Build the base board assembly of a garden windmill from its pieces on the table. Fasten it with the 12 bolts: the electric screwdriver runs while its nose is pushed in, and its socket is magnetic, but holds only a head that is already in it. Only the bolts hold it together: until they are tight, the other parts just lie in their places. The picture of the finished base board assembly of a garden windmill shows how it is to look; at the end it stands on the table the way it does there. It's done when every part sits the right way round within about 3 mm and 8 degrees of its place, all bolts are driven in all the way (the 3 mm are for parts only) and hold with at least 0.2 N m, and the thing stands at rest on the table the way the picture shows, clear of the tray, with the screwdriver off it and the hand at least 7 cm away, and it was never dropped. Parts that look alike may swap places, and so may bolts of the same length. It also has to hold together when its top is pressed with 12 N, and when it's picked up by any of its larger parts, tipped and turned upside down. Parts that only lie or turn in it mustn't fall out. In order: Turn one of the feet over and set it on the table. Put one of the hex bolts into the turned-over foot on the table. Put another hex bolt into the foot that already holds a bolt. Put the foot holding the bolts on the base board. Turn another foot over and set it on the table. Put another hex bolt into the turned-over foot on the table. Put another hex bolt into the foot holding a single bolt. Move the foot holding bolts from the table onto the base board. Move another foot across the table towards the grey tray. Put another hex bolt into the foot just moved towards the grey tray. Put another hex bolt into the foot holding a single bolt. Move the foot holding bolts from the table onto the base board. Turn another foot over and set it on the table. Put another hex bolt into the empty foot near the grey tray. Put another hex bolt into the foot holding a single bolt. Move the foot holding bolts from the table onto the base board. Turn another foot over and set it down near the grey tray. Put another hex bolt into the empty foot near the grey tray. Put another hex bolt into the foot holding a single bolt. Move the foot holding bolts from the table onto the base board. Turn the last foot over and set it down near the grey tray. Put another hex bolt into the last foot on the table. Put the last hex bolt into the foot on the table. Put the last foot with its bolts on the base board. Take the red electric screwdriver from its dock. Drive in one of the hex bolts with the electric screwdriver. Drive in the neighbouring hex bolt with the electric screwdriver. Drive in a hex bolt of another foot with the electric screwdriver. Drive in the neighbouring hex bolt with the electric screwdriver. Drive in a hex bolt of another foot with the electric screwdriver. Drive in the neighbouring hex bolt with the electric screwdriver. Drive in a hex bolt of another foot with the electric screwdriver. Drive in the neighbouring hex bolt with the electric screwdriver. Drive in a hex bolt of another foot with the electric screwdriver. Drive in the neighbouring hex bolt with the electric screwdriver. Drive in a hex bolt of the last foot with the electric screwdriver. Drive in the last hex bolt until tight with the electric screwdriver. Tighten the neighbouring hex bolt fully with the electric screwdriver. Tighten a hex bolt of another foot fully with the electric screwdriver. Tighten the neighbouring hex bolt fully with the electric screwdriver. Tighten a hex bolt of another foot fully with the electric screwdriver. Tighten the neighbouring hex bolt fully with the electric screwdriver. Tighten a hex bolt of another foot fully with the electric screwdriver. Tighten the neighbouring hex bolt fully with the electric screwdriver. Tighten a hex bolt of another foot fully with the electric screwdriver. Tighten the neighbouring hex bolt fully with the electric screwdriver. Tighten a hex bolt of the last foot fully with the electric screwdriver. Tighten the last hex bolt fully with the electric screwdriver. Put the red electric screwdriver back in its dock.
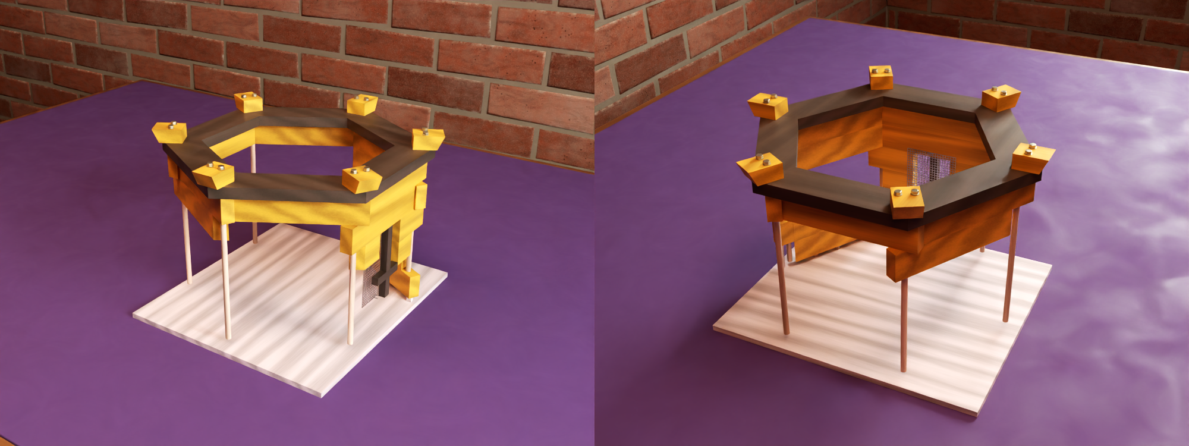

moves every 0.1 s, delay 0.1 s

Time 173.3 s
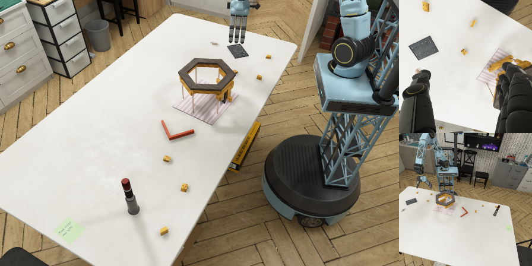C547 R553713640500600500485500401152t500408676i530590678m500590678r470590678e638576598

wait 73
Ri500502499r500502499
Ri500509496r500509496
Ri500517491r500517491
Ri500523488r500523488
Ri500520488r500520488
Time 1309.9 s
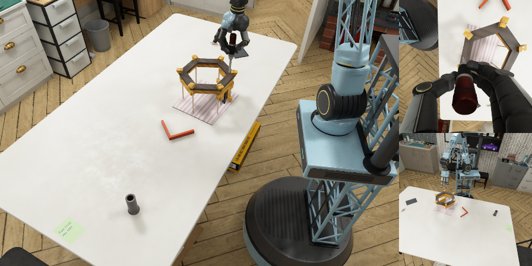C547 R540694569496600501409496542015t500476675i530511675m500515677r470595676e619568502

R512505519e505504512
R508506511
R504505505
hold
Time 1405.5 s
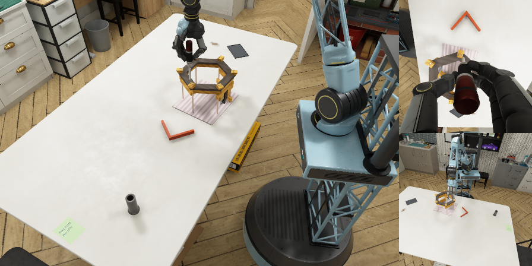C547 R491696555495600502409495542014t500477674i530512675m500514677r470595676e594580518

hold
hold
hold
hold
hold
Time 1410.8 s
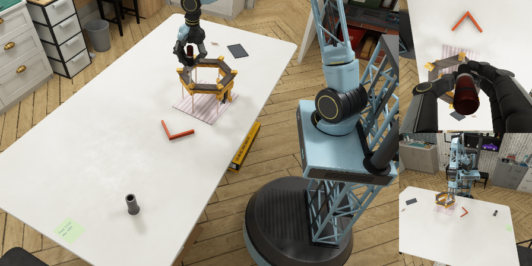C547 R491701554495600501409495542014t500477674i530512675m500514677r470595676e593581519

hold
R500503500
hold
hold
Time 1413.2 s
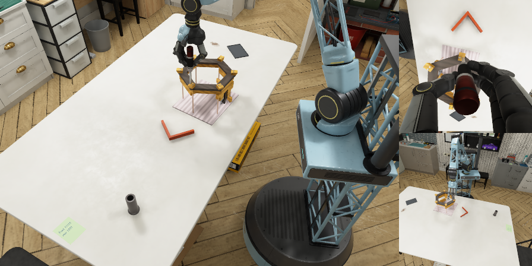C547 R491702554495600501409495542013t500477674i530512675m500514677r470595676e593581520

hold
hold
hold
hold
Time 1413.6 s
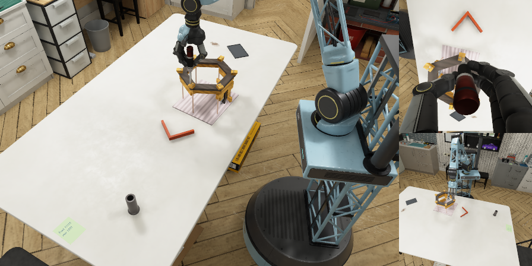C547 R491702554495600501409495542013t500477674i530512675m500514677r470595676e593581520

R500504500
hold
hold
hold
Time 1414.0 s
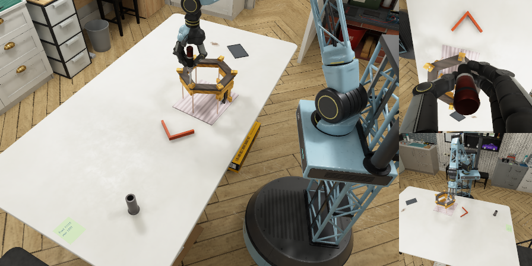C547 R491702554495600501409495542013t500477674i530512675m500514677r470595676e592581520

hold
hold
hold
hold
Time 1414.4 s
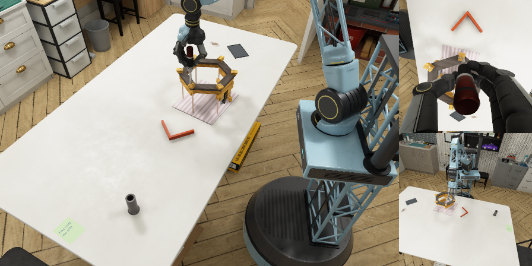C547 R491702554495600501409495542013t500477674i530512675m500514677r470595676e592581520

hold
hold
hold
R500501499
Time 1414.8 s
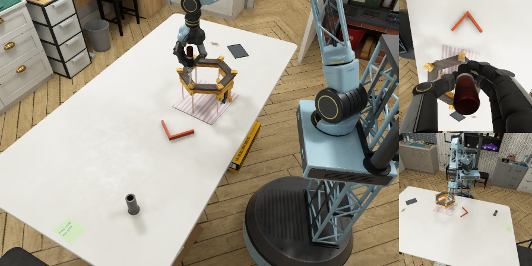C547 R491702554495600501409495542013t500477674i530512675m500514677r470595676e592581520

R500498499
R501494499
R502489499
R504485498
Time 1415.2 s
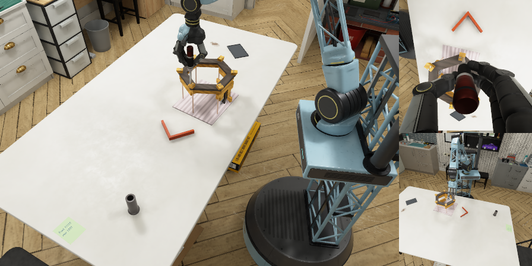C547 R491700554495600501409495542014t500477674i530512676m500514677r470595676e593581519

R508488495
R508496495
R505499498
hold
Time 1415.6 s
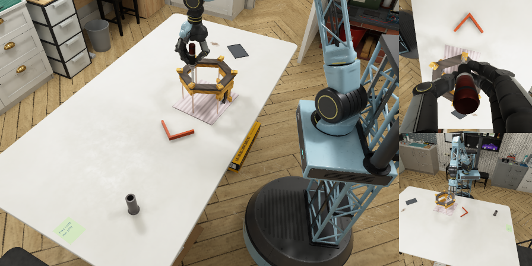C547 R494697552495600502409495542014t500477674i530512676m500514677r470595676e595579516

Ri500485493
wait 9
Rm500483493
hold
hold
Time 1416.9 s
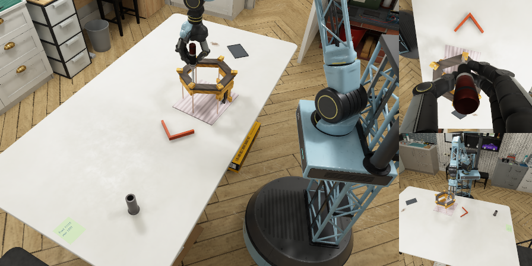C547 R494697553495600501409495542014t500477674i530512675m500514677r470595676e596578516

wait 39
R500500500
R500502500
R500503499
R500503499
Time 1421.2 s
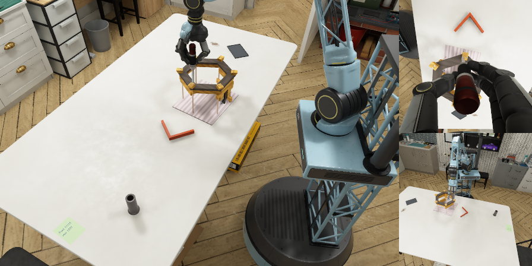C547 R494698552495600501409495542014t500477674i530512675m500514677r470595676e595579516

R500502500
R500502500
R500502500
R500501500e502501505
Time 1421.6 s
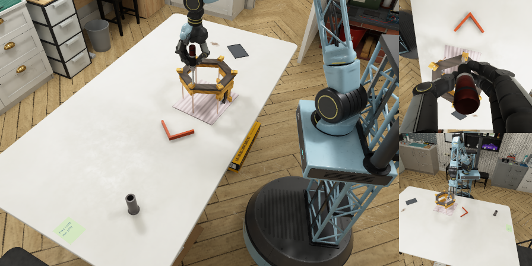C547 R494700552495600501409495542014t500477674i530512675m500514677r470595676e595579517

R500501500
R500502500
R500502499
R500502499
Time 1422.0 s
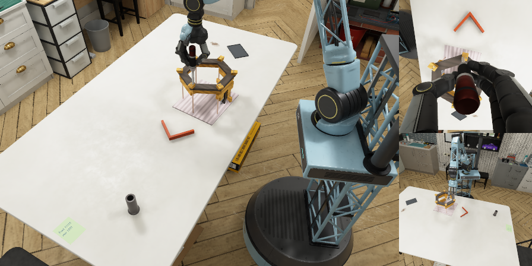C547 R494700553495600501409495542013t500477674i530512675m500514677r470595676e595579518

R500503500
R500504500
hold
R501504499
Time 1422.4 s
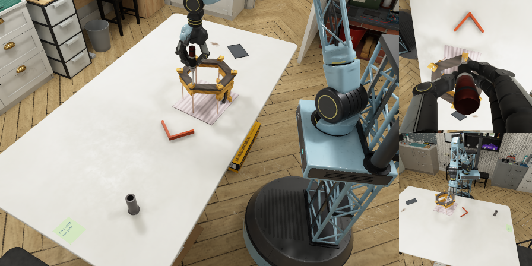C547 R494700553495600501409495542013t500477674i530512675m500514677r470595676e595580518

hold
R500504500
hold
R500503500
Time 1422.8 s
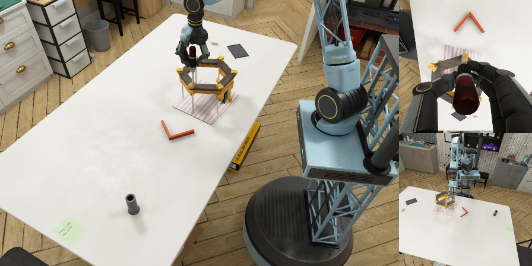C547 R494701553495600501409495542013t500477674i530512675m500514677r470595676e595580518

R501503499
hold
hold
R500503500
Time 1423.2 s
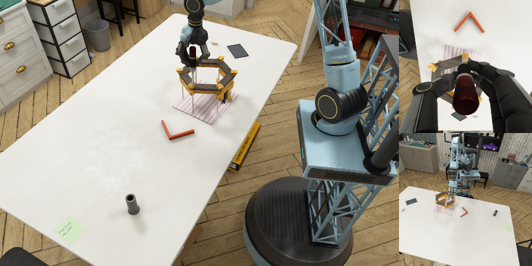C547 R494701552495600501409495542013t500477674i530512675m500514677r470595676e595580518

R500504500
hold
hold
hold
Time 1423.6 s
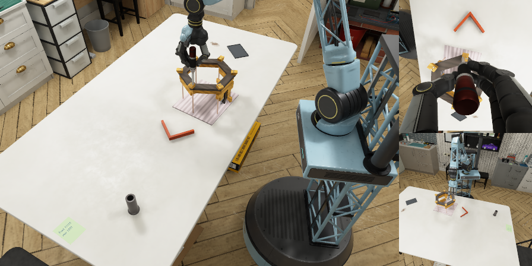C547 R494701553495600501409495542013t500477674i530512675m500514677r470595676e595580518

hold
hold
hold
R500504499
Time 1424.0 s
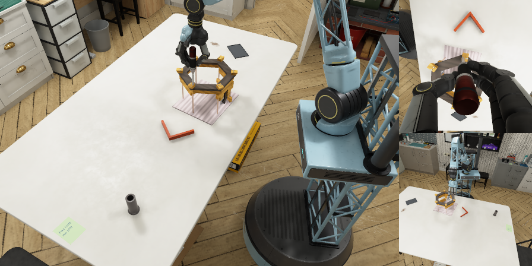C547 R494701553495600501409495542013t500477674i530512675m500514677r470595676e595580518

hold
R500504500
hold
Rm500483492
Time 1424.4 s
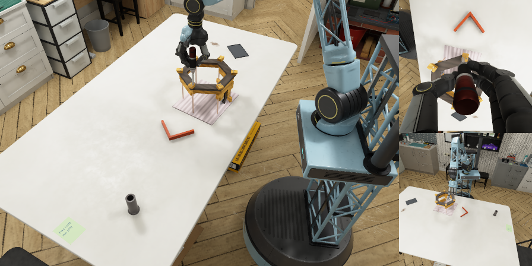C547 R494702553495600501409495542013t500477674i530512675m500514677r470595676e595580518

hold
hold
Ri500486494
Rm500484493
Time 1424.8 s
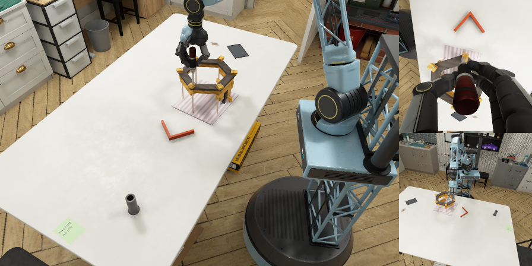C547 R494702553495600501409495542013t500477674i530512675m500513677r470595676e595580519

hold
hold
hold
R500504499
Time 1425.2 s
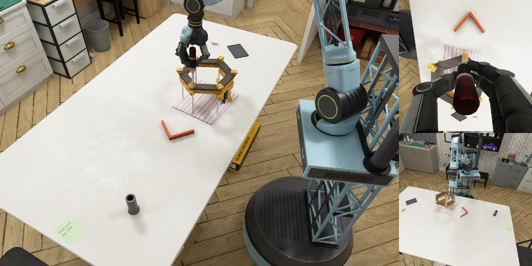C547 R494702553495600501409495542013t500477674i530512675m500513677r470595676e595580519

hold
hold
hold
hold
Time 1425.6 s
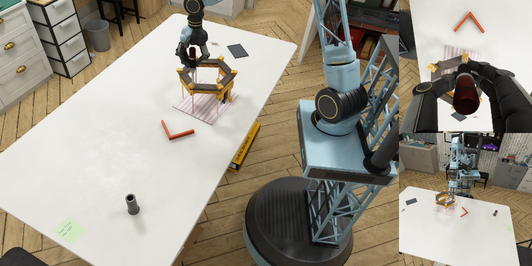C547 R494702552495600501409495542013t500477674i530512675m500513677r470595676e595580519

R500504500
hold
hold
hold
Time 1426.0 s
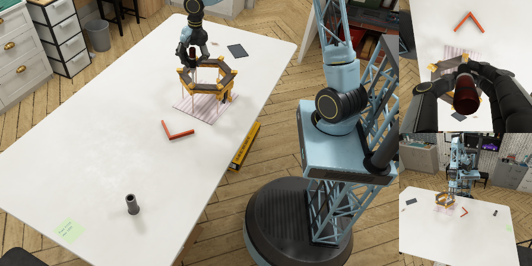C547 R494702552495600501409495542013t500477674i530512675m500513677r470595676e595580519

hold
hold
hold
hold
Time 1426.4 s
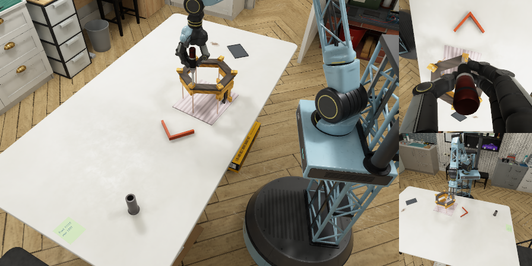C547 R494702552495600501409495542013t500477674i530512675m500513677r470595676e595580519

hold
hold
hold
hold
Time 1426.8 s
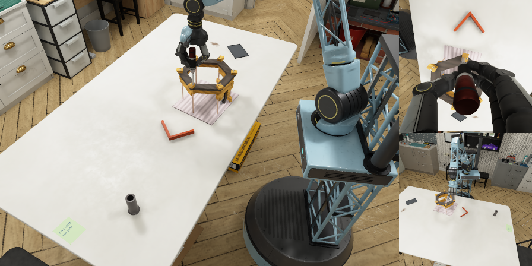C547 R494702552495600501409495542013t500477674i530512675m500513677r470595676e595580519

hold
hold
hold
hold
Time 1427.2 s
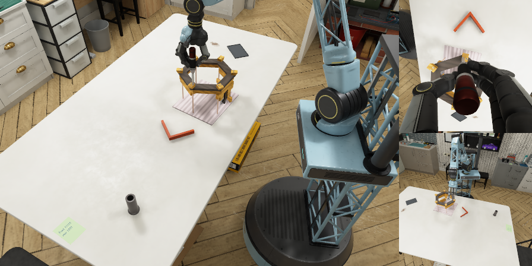C547 R494702552495600501409495542013t500477674i530512675m500513677r470595676e595580519

hold
hold
hold
hold
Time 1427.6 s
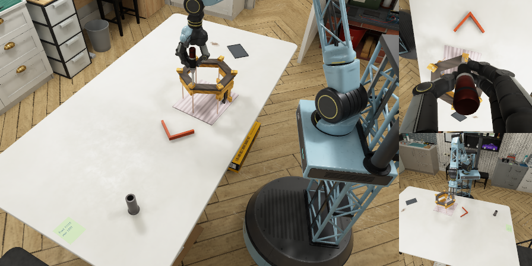C547 R494702552495600501409495542013t500477674i530512675m500513677r470595676e595580519

hold
hold
hold
hold
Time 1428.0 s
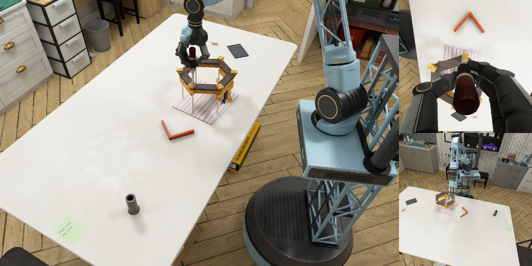C547 R494702552495600501409495542013t500477674i530512675m500513677r470595676e595580519

hold
hold
hold
hold
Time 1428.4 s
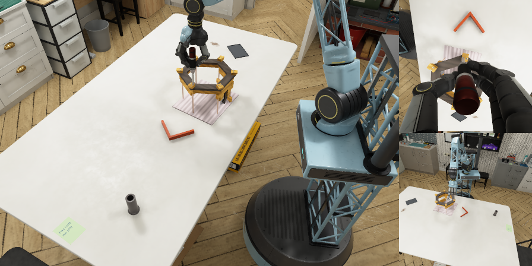C547 R494702552495600501409495542013t500477674i530512675m500513677r470595676e595580519

hold
hold
hold
hold
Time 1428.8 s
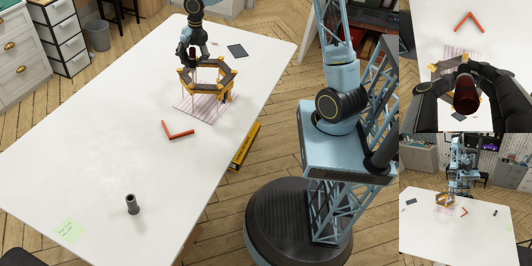C547 R494702552495600501409495542013t500477674i530512675m500513677r470595676e595580519

hold
hold
hold
R500502500
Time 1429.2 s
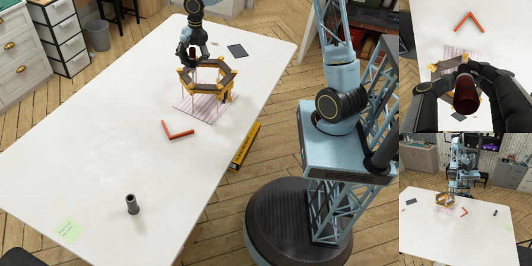C547 R494702552495600501409495542013t500477674i530512675m500513677r470595676e595580519

R500496500
R499490496
R494486484
R489484471
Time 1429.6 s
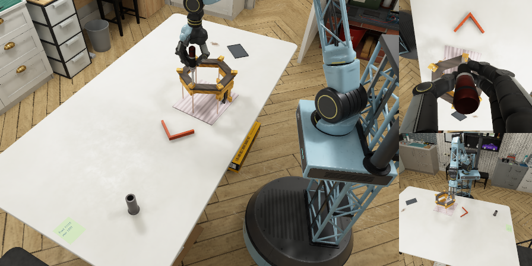C547 R493700551495600501409495542013t500477674i530512675m500513677r470595676e595579518

R483490460
R479498453
R478503451
R478505450e485503492
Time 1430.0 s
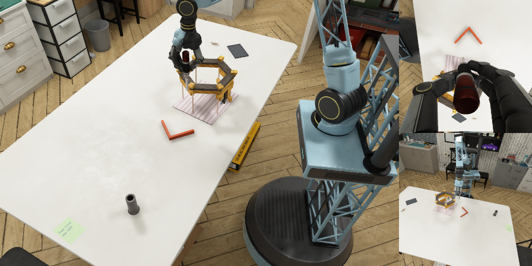C547 R484697532495600502409495542013t500477674i530512675m500513677r470595676e590578510

R479507451
R479508453499500501500
R479507452
R480507451
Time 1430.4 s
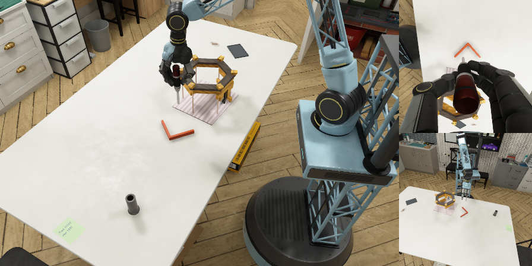C547 R475700512495600501409495542013t500477674i530512675m500513677r470595676e582580507

R480508451
R480509451e477508492
R480508450
R481508450
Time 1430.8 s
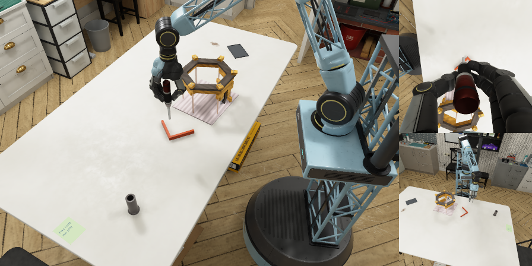C547 R466704491495600501409495542013t500477674i530512675m500513677r470595676e572583502

R480508450
R479508451i500484493
R479509452e472514486
R479508453
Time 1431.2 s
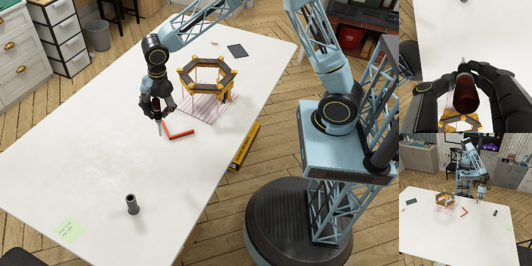C547 R458708473495600501409495542013t500477674i530512675m500513677r470595676e564586497

R479508453
R479509452
R479509452
R479509452e473520480
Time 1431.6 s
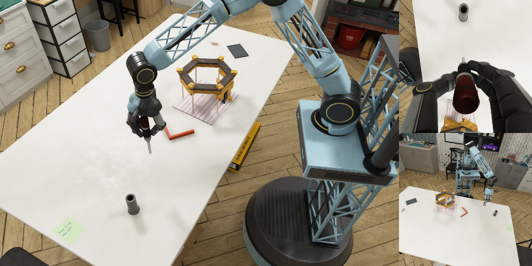C547 R449712453495600501409495542013t500477674i530512675m500513677r470595676e552592490

R480509452
R479509451
R479509451
R480510453
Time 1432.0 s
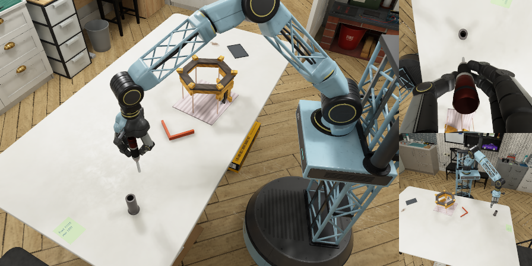C547 R439716430495600501409495542013t500477674i530512675m500513677r470595676e538604477

R483512459
R486513466e481521481
R492514479
R497512491
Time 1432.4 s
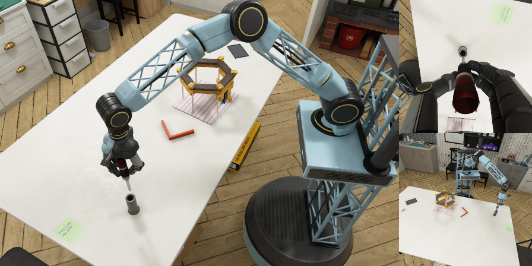C547 R433721416495600501409495542012t500477674i530512675m500513677r470595676e532611469

R500506498
hold
hold
hold
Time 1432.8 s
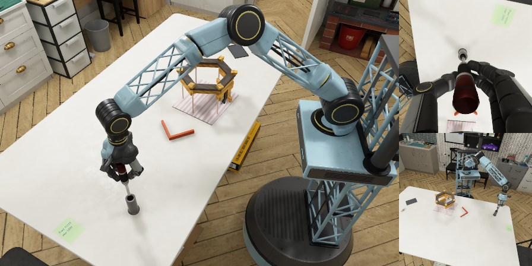C547 R432724415495600501409495542012t500477674i530512675m500513677r470595676e530613468

hold
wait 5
R500503500
R500509500
R500517500
